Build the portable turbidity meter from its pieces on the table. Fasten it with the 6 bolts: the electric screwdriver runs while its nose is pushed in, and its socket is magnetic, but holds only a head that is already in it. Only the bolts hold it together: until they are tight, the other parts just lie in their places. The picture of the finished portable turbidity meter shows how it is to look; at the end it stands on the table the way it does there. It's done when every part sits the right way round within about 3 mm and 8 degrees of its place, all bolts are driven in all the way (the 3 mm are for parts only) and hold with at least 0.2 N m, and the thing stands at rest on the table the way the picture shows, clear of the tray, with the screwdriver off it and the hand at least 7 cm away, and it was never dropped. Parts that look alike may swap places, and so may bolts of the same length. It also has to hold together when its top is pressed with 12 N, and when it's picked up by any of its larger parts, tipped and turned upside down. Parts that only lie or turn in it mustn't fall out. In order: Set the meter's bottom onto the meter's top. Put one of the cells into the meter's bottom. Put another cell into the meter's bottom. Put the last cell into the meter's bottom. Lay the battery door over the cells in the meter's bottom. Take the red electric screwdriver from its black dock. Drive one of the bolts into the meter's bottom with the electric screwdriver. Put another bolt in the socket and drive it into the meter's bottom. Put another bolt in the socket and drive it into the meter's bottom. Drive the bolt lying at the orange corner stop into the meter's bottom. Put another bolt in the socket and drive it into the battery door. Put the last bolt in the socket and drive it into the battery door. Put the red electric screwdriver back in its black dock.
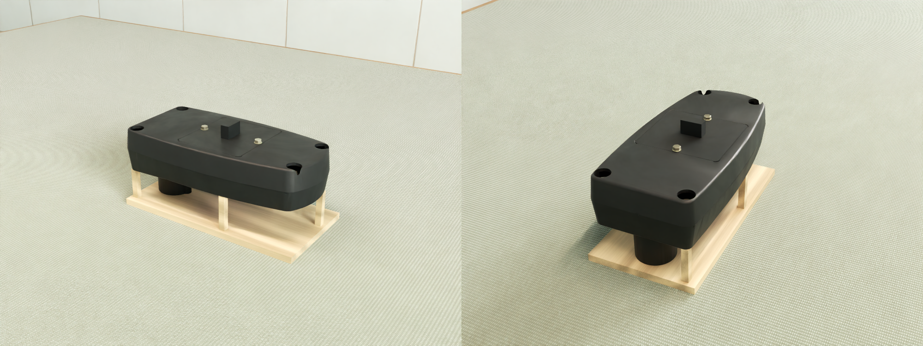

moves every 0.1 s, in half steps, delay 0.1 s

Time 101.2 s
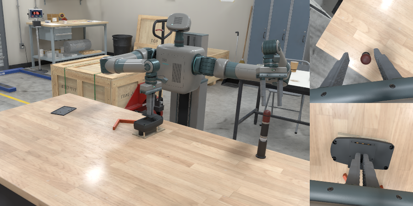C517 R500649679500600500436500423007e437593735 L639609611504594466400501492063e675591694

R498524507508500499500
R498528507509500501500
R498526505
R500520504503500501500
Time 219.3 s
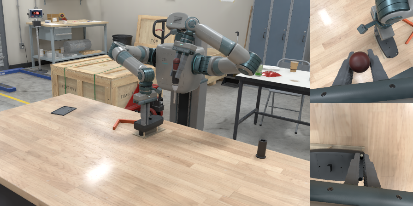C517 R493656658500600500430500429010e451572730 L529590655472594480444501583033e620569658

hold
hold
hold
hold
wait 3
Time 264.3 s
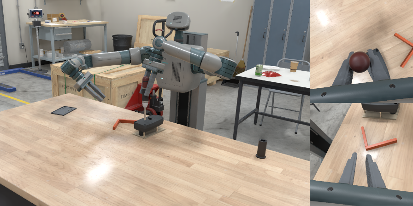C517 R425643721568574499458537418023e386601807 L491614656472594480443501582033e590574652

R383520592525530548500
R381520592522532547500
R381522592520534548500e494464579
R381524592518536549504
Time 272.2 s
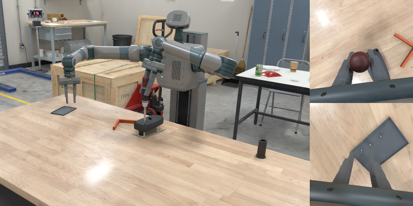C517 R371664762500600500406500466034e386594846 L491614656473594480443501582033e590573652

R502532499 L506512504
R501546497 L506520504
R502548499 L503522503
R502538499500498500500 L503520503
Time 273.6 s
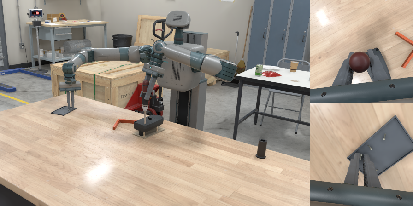C517 R370674761500600500406500465011e386600845 L492620657473594480443501582033e590579651

hold
hold
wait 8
R503496501500500500489
L504500499
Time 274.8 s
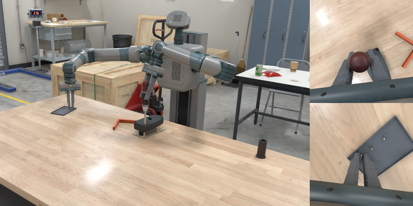C517 R370674761500600500406500465009e386600845 L492620657473594480443501582033e590579651

L501506497
L501508497
L502506499
hold
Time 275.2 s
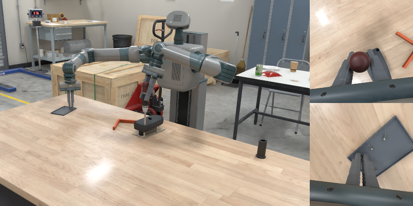C517 R371674761500600501406500465006e386600845 L491621656473594480443501582033e590580651

hold
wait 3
R502498499
R499496496
R497494493
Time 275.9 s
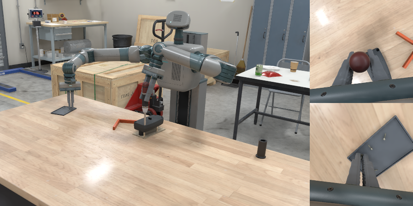C517 R370674761500600501406500465006e386600845 L491622656473594480443500582033e590580651

R495496491
R495498493
hold
R501498497500500500514
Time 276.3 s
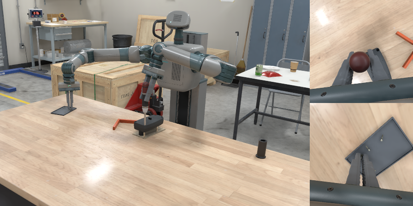C517 R369674760500600501406500465006e385600843 L491622656473594480443500582033e590580651

R502498499500500500505
hold
hold
hold
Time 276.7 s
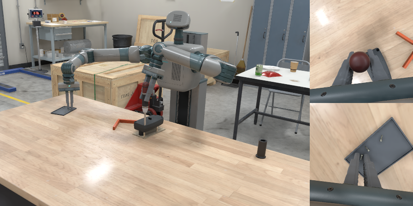C517 R369674760500600501406500465011e385600843 L491622656473594480443500582033e590580651

hold
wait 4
Re503536497
hold
hold
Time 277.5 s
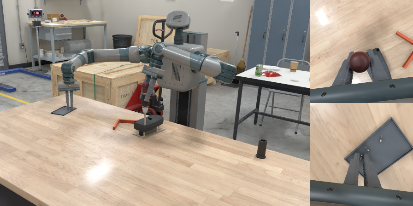C517 R369674760500600501406500465011e386603843 L492622656473594480443500582033e590580651

hold
hold
hold
R503496501501502502500
R500496506503510503500
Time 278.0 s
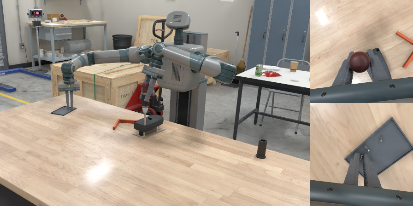C517 R369674760500600501406500466011e386604843 L491622656473594480443501582033e590580651

R500496511505514502500
R500498511505514502500
R500502506
hold
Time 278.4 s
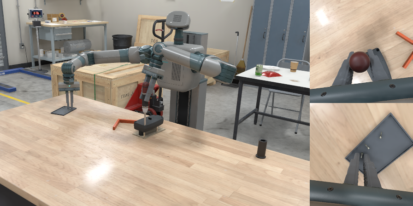C517 R369674761499600503404500473011e386604843 L491622656473594480443501582033e590580651

R501500502
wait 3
Re500512494
hold
hold
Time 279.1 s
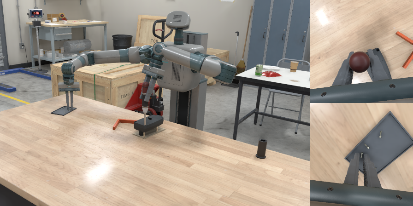C517 R369674761499600503404500473011e386606843 L492622656473594480443500582033e590580651

hold
hold
hold
R503498501500502500489
hold
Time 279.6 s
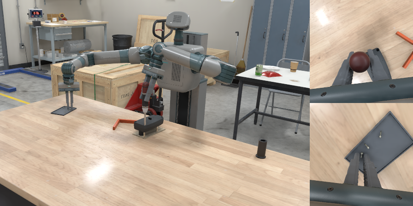C517 R369674761499600503404500473010e386606843 L492622656473594480443501582033e590580651

hold
hold
hold
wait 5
Re502510493
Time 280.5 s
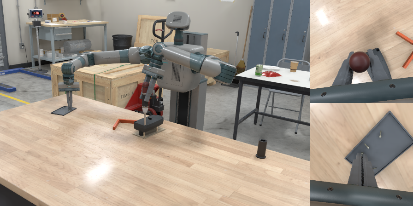C517 R369674761499600503404500474002e386606843 L492622656473594480443501582033e590580651

hold
hold
hold
hold
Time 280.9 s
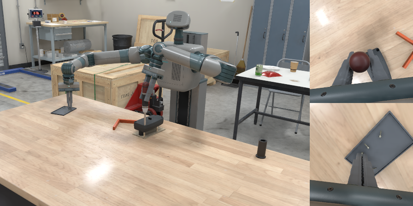C517 R369674761499600504404500474002e386607843 L492622656473594480443500582033e590580651

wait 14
R503496501
R503474501 L503500501
R503446501 L505504502
R512412491499496498500 L505508502
R526390479500490494500 L506508504
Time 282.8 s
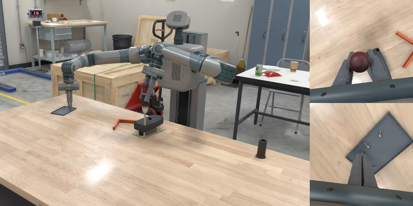C517 R369670761499600503404500473002e386605843 L492622656473594480443501582033e591580651

R553394459501482485500 L505510502
R579414438500474477500 L503514501
R600442419498468471500 L502514499
R609464409495466470500
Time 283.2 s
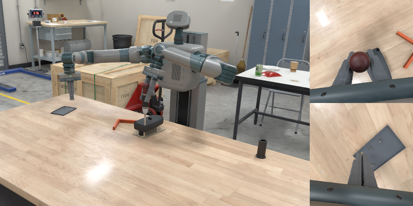C517 R377654754507600503407508464002e385602833 L492623657472594479443501582033e591581651

R615476407494464468500
R616478407492464467500e504504404
R616478407489464466500e506492408 L504508499
R614478405487466466500
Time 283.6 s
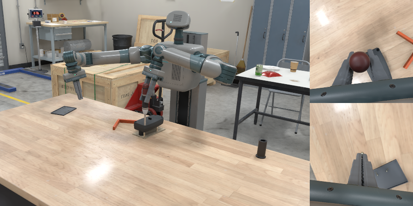C517 R396650739524597503419522445002e385603818 L492624657472594480443501582033e591581651

R612480406485466467500 L503510501
R609480405483466468500
R608480408482466468500
R610478407481468467500 L502510499
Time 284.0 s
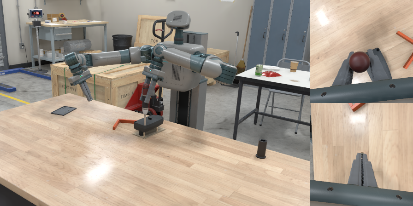C517 R414647724541591502437531429002e388605803 L492624657472594480443501582033e591581651

R610478407479468467500
R613478408479470467500
R615478407477470468500
R616478407475472467500 L502510499
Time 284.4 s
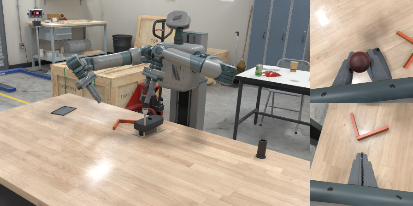C517 R434643706559581502460531414002e393609788 L492624656472594480443500582033e591581651

R614476405473474468500e549528409
R612476406473474468500 L503510501
R610474407471476468500
R610474407469476469500
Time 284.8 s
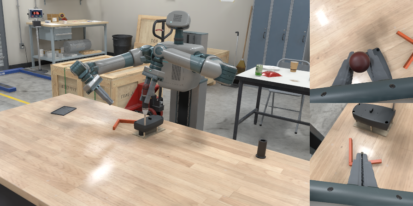C517 R450640693571570501477525406002e402614772 L492624656472594480443500582033e591582651

R611476409469478469500 L503510501
R609478409469480469500
R608490418470484471500 L501510502
R608504429474488476500
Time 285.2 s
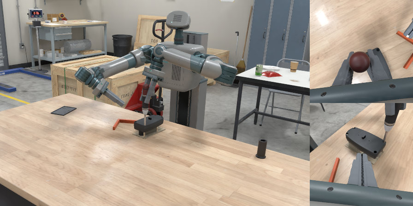C517 R468637677582557500493511401002e413618758 L492624656472594480443500582033e591582651

R602528448480492482500 L501512502
R594548466487494488500
R584562483
R575568495
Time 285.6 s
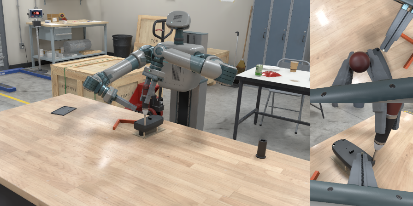C517 R486643668588548499499500400002e422626753 L492625656472594480443500582033e591582651

R556562500
R533554502 L500512500
R517538504
R508528503
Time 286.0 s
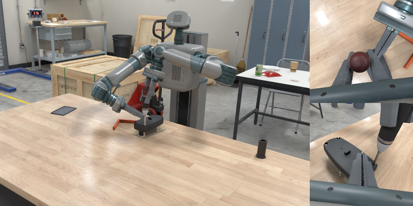C517 R493652668588547499499500400002e426632753 L492625656472594480443500582033e591582651

R503516503
hold
hold
hold
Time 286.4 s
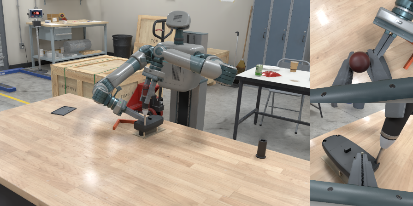C517 R493654668588547499499500400002e426633753 L492625656472594480443500582033e591582651

hold
hold
hold
hold
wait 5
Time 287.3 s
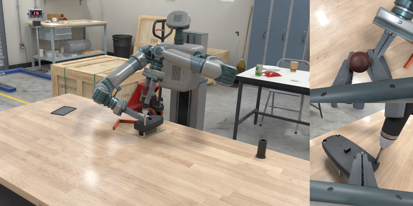C517 R493654668588547499499500400002e426633753 L492625656472594480443500582033e591582651

hold
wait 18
L503504501
L503496501
L503488501
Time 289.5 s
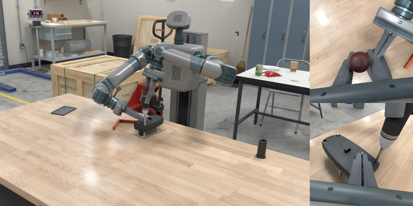C517 R493654668588547499499500400002e426633753 L492625656472594480443500582033e591582651

L503480501
L501474502
L501466502
R499496503 L498450507
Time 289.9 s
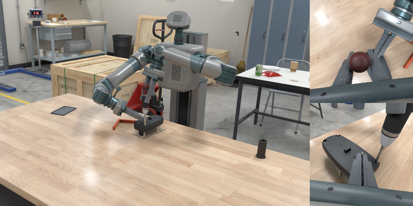C517 R493654668589546499499500400002e426633753 L492622656472594480443500582033e591580651

R499482503 L495438515
R493456511500500494500 L491416521
R485428527500500483500 L488396530
R470410550499500468500 L486382535
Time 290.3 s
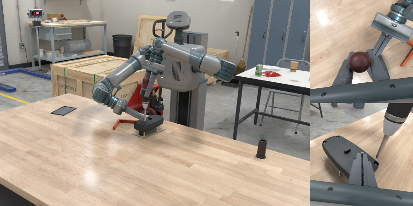C517 R493650669589546499499500400002e424632754 L491612658472594480443500582033e587573652

R455402568500500455500 L484376542
R450408572501500451500 L481376546
R455420566499500453500 L478376549498502501500e466408530
R467442549500498466500 L474392561e466404534
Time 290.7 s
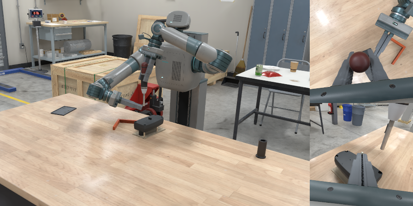C517 R486635678597525498498500400002e418638764 L488593664473594480443501582033e581561655

R483466530499498479500 L470416578
L467458587501500502500
L467504583e454478515
R499498503 L477532562
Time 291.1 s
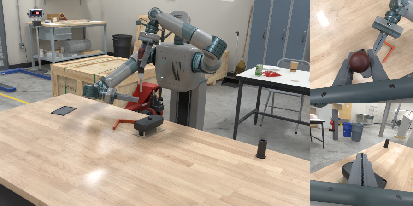C517 R483630683599513499499500400002e418641767 L483581676472594480443501582033e574550660

L488538537
L498528518
L501514508
L501504504
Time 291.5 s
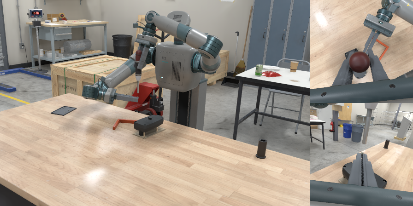C517 R483630683599513499499500400002e418641767 L481587682472594480443500582033e572551660

hold
hold
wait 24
L501500502
L503506501
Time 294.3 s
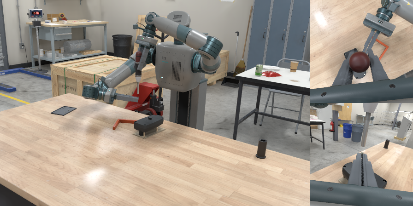C517 R483630683599513499499500400002e418641767 L481587682472594480443500582033e572551660

L503512501
L503514501
L503514501
R501496502 L501510502
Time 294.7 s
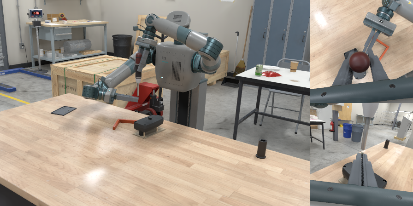C517 R483630683599513499499500400002e418641767 L481590682472594480443500582033e572553659

L501508504
L501508504
L501510504
L501512504
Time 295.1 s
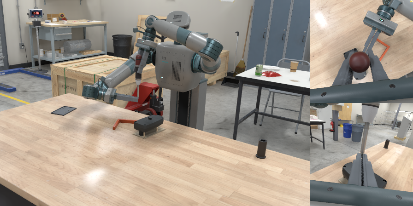C517 R483630683599513499499500400002e418641767 L481592682472594480443500582033e572554659

L501510502
L501508502
hold
hold
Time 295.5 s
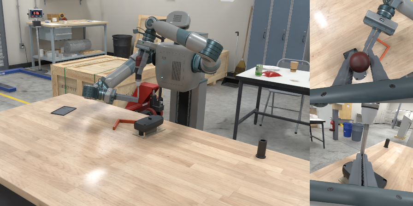C517 R483630683599514499499500400002e417641767 L481593682472594480443500582033e572554658

L501498504
L501490504
L501490504
hold
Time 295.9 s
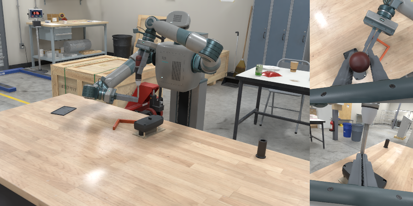C517 R483630683599513499499500400002e417641767 L481592682472594480443500582033e572554659

hold
hold
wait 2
Le472552487
hold
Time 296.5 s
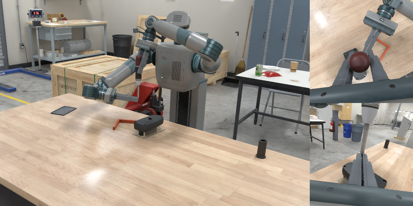C517 R483630683599513499499500400002e418641767 L481592682472594480443501583033e571555658

hold
hold
L501496504
hold
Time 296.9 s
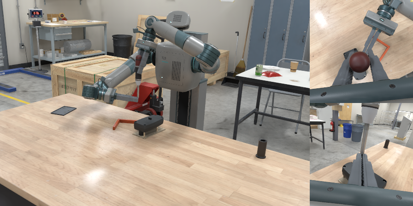C517 R483630683599513499499500400002e418641767 L481592682472594480443500582033e569560657

hold
hold
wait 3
R503498503500500500514
R503498503500500500508
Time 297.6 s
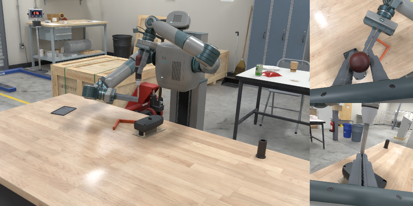C517 R483630683599513499499500400002e418641767 L481592682472594480443500582033e569560657

hold
R501500502
hold
hold
hold
